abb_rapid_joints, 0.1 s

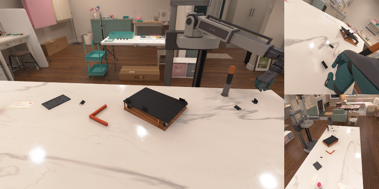R joints -41 77 222 -34 -90 113, 620 360 64, 1 1 -100, 38 -93 -1, 3, tips 18 32 104, 18 63 104, 6 36 86, -8 31 78, -18 32 70. Torso joints 685. Base. Camera 1552 -332 573, -85 -8 -52, -8 100 -1
MoveAbsJ [-41.3,76.9,222.0,-34.4,-90.4,113.3], vmax, fine, tool0;
g_MoveTo 2.6;
Set_thumb [17.5,32.2,104.2];
Set_index [18.3,63.4,104.4];
Set_middle [6.3,36.3,86.3];
Set_ring [-8.4,31.4,78.3];
Set_little [-18.1,31.9,70.2];
Set_torso [685.1];
Set_base [0.0,0.0,0.0];

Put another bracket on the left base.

MoveAbsJ [-40.2,76.7,237.4,-32.2,-94.6,119.9], vmax, fine, tool0;
g_MoveTo 2.5;
Set_thumb [17.4,32.0,104.2];
Set_index [18.4,63.4,104.5];
Set_middle [6.3,36.3,86.4];
Set_ring [-8.4,31.0,77.9];
Set_little [-18.0,32.0,70.3];
